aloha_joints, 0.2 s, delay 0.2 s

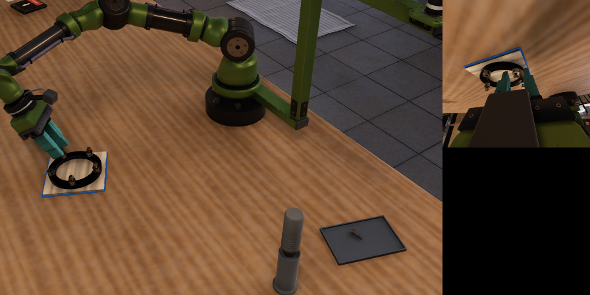R joints 35 71 59 57 -75 115 9, 483 -54 46, -35 27 -90, -60 -80 -1, 31. Camera 685 932 802, -44 -64 -63, -83 56 0
[0.617, 1.248, 1.024, 0.993, -1.303, 2.006, 0.154, 0.33]

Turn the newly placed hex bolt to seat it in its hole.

[0.625, 1.136, 1.072, 1.259, -1.480, 1.818, -0.305, 0.27]
